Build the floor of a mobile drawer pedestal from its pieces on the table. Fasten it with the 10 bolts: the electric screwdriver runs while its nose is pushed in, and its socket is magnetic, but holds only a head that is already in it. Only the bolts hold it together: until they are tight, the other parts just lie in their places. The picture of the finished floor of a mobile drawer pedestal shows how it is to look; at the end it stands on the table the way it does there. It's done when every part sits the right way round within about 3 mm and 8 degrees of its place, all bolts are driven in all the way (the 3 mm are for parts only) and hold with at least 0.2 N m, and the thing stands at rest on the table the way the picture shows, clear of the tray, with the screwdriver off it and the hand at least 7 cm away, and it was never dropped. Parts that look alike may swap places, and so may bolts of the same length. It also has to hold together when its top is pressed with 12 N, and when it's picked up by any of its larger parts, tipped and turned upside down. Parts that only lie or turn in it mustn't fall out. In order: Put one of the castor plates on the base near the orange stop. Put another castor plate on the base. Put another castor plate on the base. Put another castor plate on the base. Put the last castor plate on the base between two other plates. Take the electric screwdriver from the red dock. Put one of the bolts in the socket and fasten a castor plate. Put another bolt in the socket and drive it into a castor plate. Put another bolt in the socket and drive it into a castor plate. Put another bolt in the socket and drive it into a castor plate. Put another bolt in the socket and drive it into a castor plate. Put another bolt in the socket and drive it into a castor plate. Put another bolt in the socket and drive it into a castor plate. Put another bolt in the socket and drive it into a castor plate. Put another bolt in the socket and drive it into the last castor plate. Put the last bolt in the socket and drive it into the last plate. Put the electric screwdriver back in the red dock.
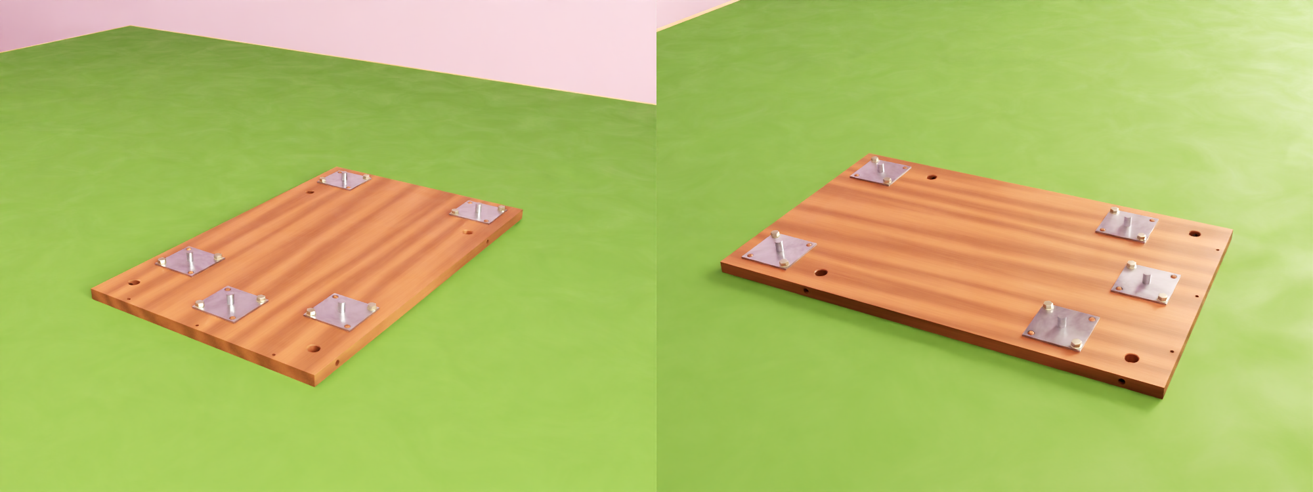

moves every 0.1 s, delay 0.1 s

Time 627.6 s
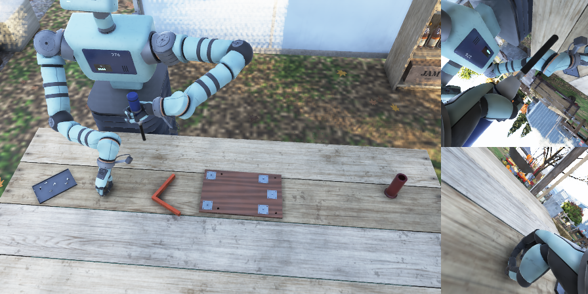C551 R390786428500600495456496410000t515533591i516544592m505536560e336751490 L417701442418509443556485418000t531445585i516471560m504472560e515677499

R499498502499500496500t500503499m500500498
R498499501496500493500e486500500
R497499501494500489500
R497499502494500486500
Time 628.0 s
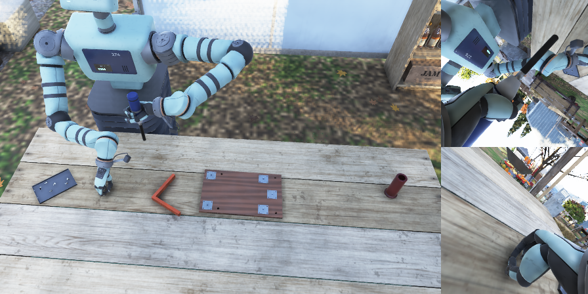C551 R390786428508599491456496410000t514533591i516544592m505537558e333751490 L417701442418508443556485418000t531445585i516471560m504472560e515677499

R497498502493500484500
R497498502492500483500i501497499
R497499502492500484500i500498499
R497500502492500484500e476503508 Lm501491487
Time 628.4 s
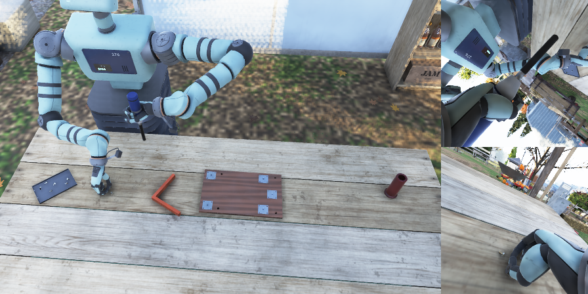C551 R390785428531593480455496411000t514534590i516543592m505536558e322754494 L417701442418509443556485418000t531445585i516471560m504472560e515677499

R498500502492500483500i500498499
R497499502492500483500
R497499502493500484500
R498500502493499484500
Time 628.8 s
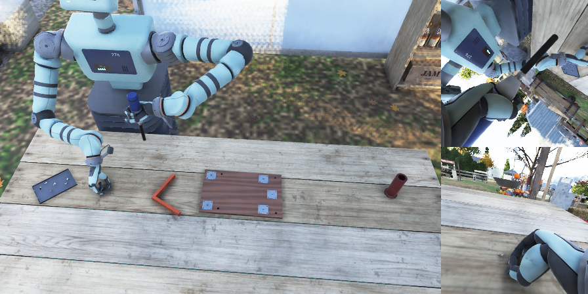C551 R390785428553579470454497411000t514534590i516543592m505536558e313756499 L417701442418509443556485418000t531445585i516471560m505472560e515677499

R498500502492500484500 Lm500491487
R498499502493500487500e490503512
R499499502495500491500
R499499502497500494500 Lm499491487
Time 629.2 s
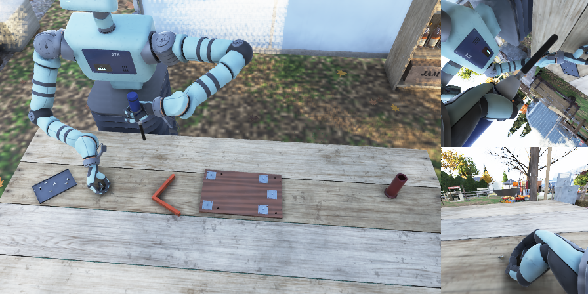C551 R390784428568563463454497411000t514534590i516543592m505536558e307758505 L417701442418508443556485418000t531445585i516471560m505472560e515677499

hold
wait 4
Rt500500499i500500499
Rt500497500i499504500m500500502 Li502492483
Rt500493500i499508500m500501503
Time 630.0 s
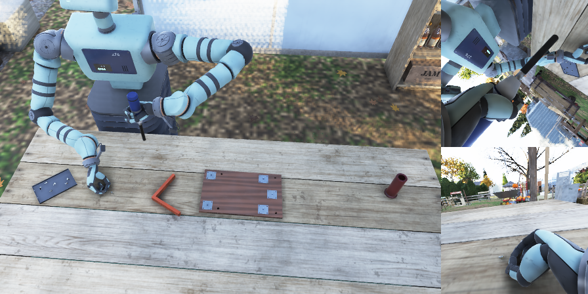C551 R390784428570560461453498412000t514534590i516544591m505536558e307759507 L417701442418509443556485418000t531445585i516471560m504472560e515677499

Ri499508500m500501503 Lm500491487
Ri499505500m500500502
hold
Rm500500501
Rm500500501
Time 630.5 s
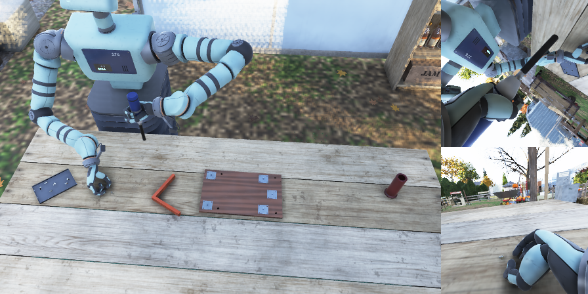C551 R390784428570560461453498412005t514527590i515551591m505537562e307759507 L417701442418509443556485418000t531445585i517471560m504472560e515677499

hold
Li501493483
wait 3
R499498501
R499496501
R499493501501500501500 Lm501491487
R498490501503500505500
R497488502505500511500
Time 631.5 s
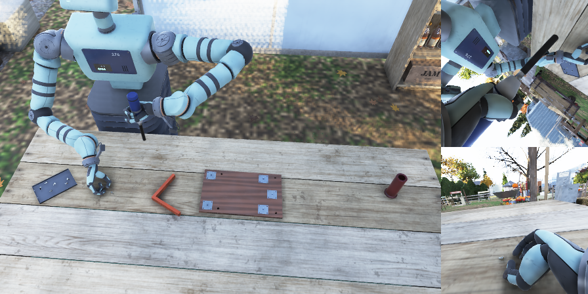C551 R390783428570561462454498411005t514527590i515552591m505537562e307758506 L417701442418509443556485418000t531445585i516471560m505472560e515677499

R497490502509500518500e509490479
R498492502512500525500
R498493503513500529500 Lm500491487
R498493503514500530500e535492477
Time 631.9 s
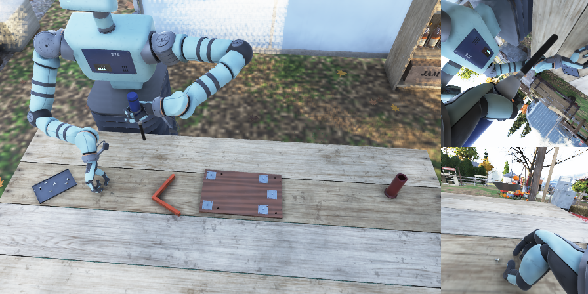C551 R389780429551581471454497411005t514527590i515552591m505537562e311755499 L417701442419509443556485418000t531445585i517471560m505472560e515677499

R499494502514500529500
R499495502512500526500 Lm499491487
R498496503509500520500
R499496502506500513500
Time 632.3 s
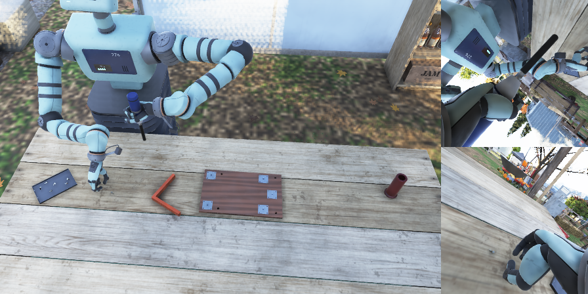C551 R387780430512599490456496410005t514527590i515552591m505537562e326752491 L417701442419509443556485418000t531445585i517471560m505472560e515677499

R499497501503500506500
R499498502501500502500
hold
R499499501
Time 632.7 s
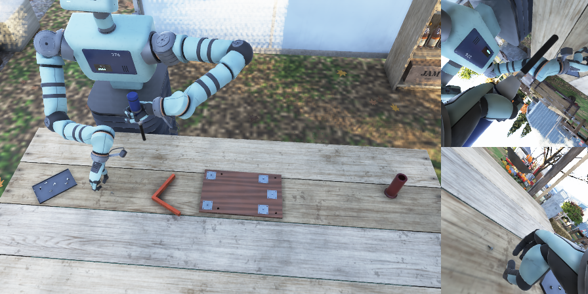C551 R386780431500600496456496410005t514527590i515552591m505537562e332752490 L417701442418509443556485418000t531445585i516471560m504472560e515677499

hold
hold
hold
hold
hold
Lm500491487
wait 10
Lm501491487
hold
hold
hold
hold
Li500492482m500491487
hold
hold
Lm499491487
Lt497491494
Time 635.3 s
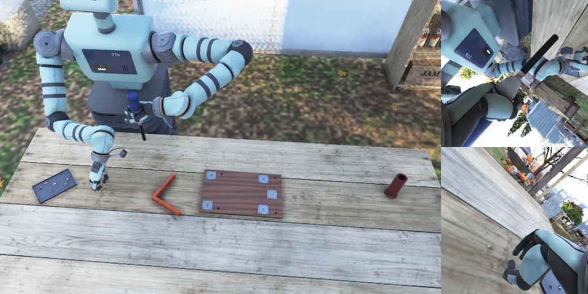C551 R386780431500600496456496410005t514527590i515552591m505537562e332752490 L417701442418509443556485418000t530445585i516471560m505472560e515677499

Li501493482
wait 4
Li502493482
hold
Lm501491487
hold
hold
Lt498491495
hold
hold
Lt498491494
Lm499491487
hold
hold
hold
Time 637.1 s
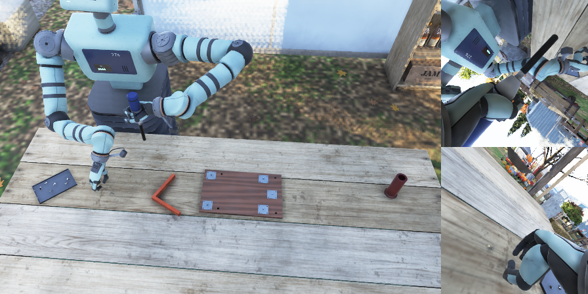C551 R386780431500600496456496410005t514527590i515552591m505537562e332752490 L417701442418509443556485418000t531445586i517471560m504472560e515677499

hold
hold
hold
hold
hold
hold
Li501493482
Lm500491487
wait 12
Lm501491487
hold
hold
hold
hold
Lm500491487
hold
Lm499491487
hold
hold
hold
hold
hold
hold
Lt497492494
hold
hold
hold
hold
hold
hold
hold
hold
hold
Lm500491487
hold
hold
Lt498493496
Li500492483
hold
hold
hold
Li501493482
hold
Lm501491487
hold
hold
hold
Li502493482
hold
Lm500491487
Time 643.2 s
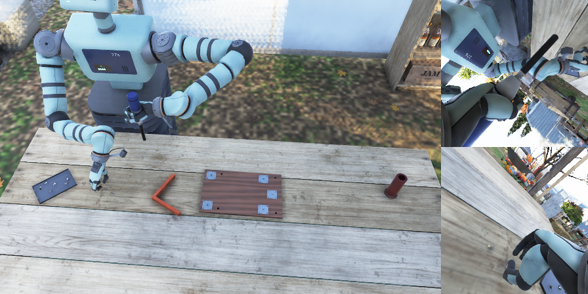C551 R386780431500600496456496410005t514527590i515552591m505537562e332752490 L417701442418509443556485418000t531445585i516471560m505472560e515677499

hold
hold
Lm499491487
hold
Lt497493496
hold
Li501492483
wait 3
R500498500500499500500 L497498501
R502499499500497500500 L494498499
R504500497500495500500 L490499496501500500500
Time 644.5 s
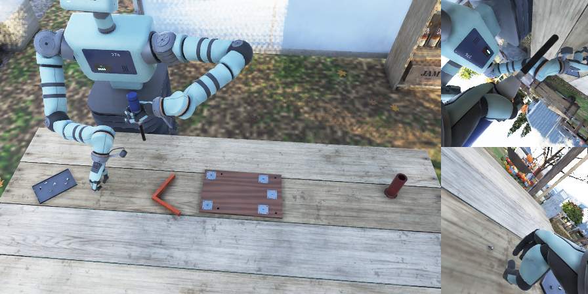C551 R386780431500600496457496410005t514527590i515552591m505537562e332751490 L417701442418509443556485418000t530445586i516471560m504472560e515677499

R506500495500491500500e493489489 L483500492
R508500495500487500500 L478500489
R508501495500486499500 L476499488m500491487
R508501496500488499500 L477498488e486502478
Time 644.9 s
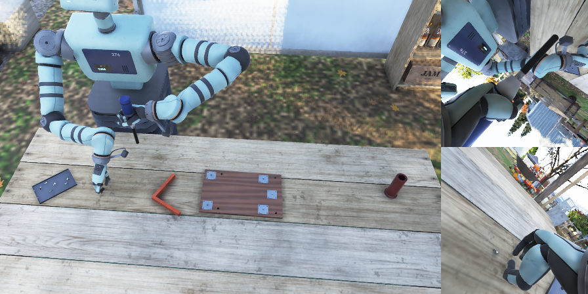C551 R389781429500600496469496405005t514527590i515552591m505537562e329748486 L410702438418509443556486418000t530445586i516471560m504472560e512679491

R506500498500491499500 L482498492
R504499499500495499500 L489498497
hold
Lt498493495m501491487
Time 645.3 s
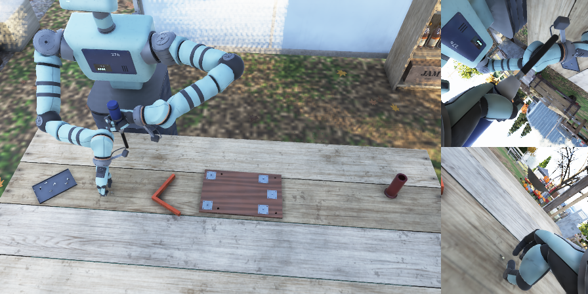C551 R392782427501600496483496402005t514527590i515552591m505537562e328745484 L403702433418509443556486418000t530445586i516471560m504472560e507680484

hold
hold
Li501493482
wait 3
Lm500491487
hold
R500499501499499500500t500499500i500501500
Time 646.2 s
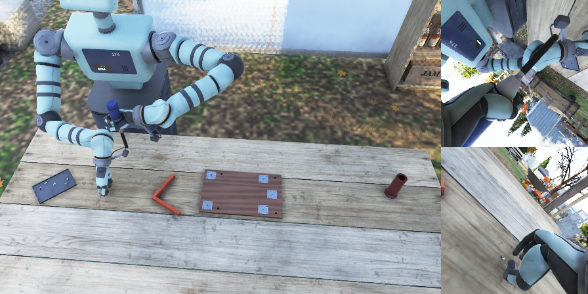C551 R392782427502600496483496402005t514527590i515552591m505537562e328745484 L403702433418509443556486418000t530445585i516471560m505472560e507680484

R502502501499496500500 Lm499491487
R503504500500495500500
R504505501500495500500
R503505502500496500500
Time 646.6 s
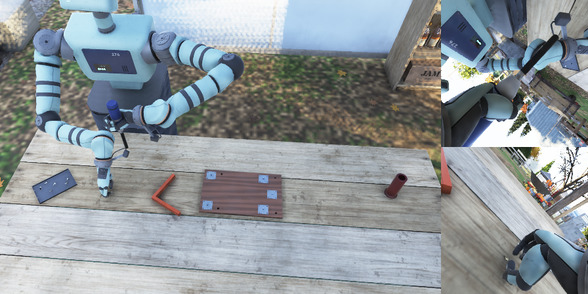C551 R393784427502600496488496401006t514526590i515552591m505537562e327744483 L403702433418509443556486418000t530445585i516471560m504472560e507680484

R501505501
R499504500
R499503501
R500501501 Lm500491487
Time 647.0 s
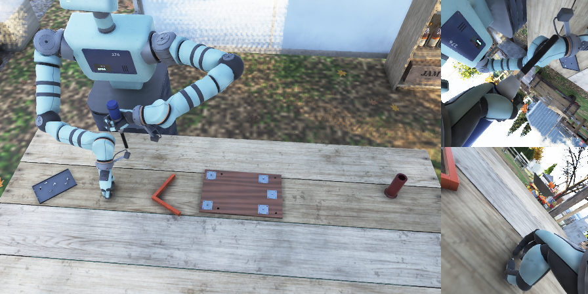C551 R393786427502600496491496400006t514526590i515552591m505537562e327745484 L403702433418509443556486418000t530445585i516471560m504472560e507680484

R500500501
hold
Lt499492495
Lm501491487
Rt501501500
Rt500505500i500496500
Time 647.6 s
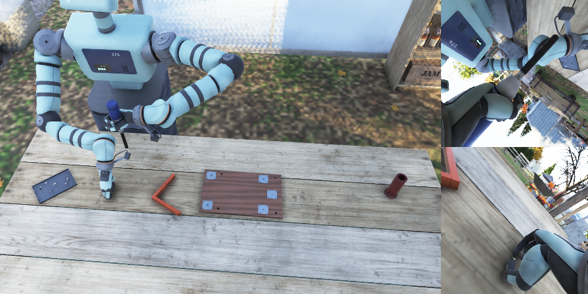C551 R394787427502600496491496400006t514526590i515552591m505537562e327745484 L403702433418509443556486418000t531445585i516471560m505472560e507680484

hold
Ri500496500
Rt500503500i500496501
Ri500496501 Lm500491487
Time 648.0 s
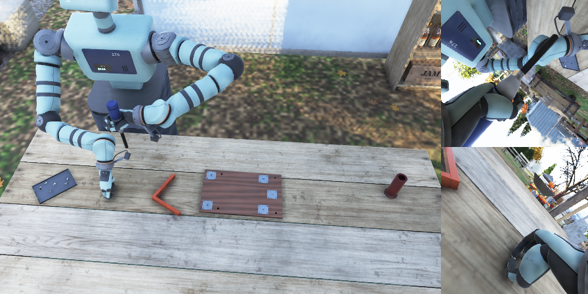C551 R394787427502600496491496400000t514531590i515549591m505537562e327745484 L403702433418509443556486418000t531445585i516471560m505472560e507680484

Rt500502500i500496500
Rt500499499i500499499 Lt497492495
Rt500500499m500500499 Lm499491487
Rt500501499i500499499m500500498
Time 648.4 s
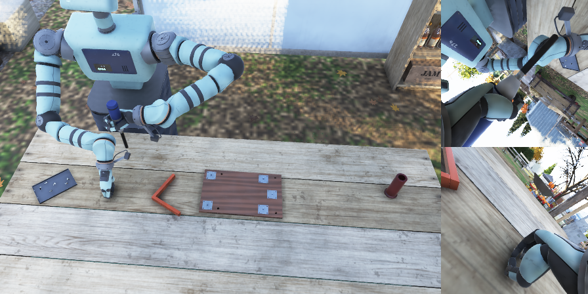C551 R394787427502600496491496400000t514532591i516546592m505537562e327745484 L403702434418509443556486418000t531445585i516471560m505472560e507680484

Rm500500497
hold
Rt500503499i500498499
Rt501505498i501496498m500500498
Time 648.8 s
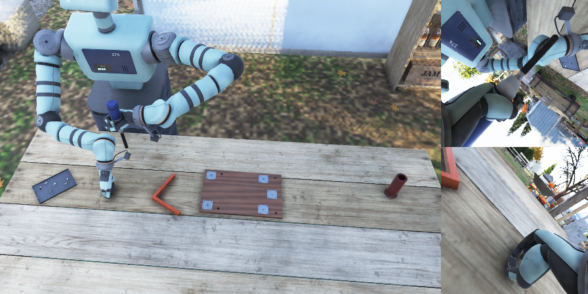C551 R394787427502600496491496400000t514532590i516546591m505537559e327745484 L403702433418509443556486418000t531445585i516471560m504472560e507680484

R500498501i501495498m500500497
Ri501496499
Rt500502499m500500497 Lm500491487
Rt500501500i500499500 Li502493483
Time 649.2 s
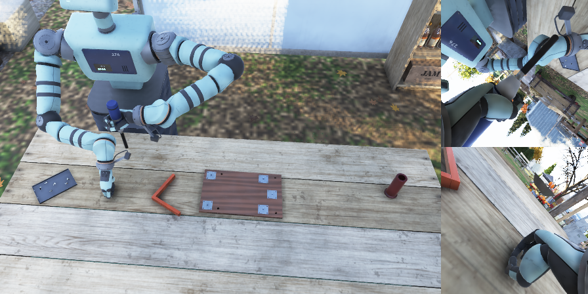C551 R394787427502600496491496400000t515533589i516545591m505537556e328745484 L403702433418509443556486418000t531445585i516471560m504472560e507680484

Rm500500499
Rt500499500i499500500m500500501
Rt500501500i500499500m500500502
Rm500500503
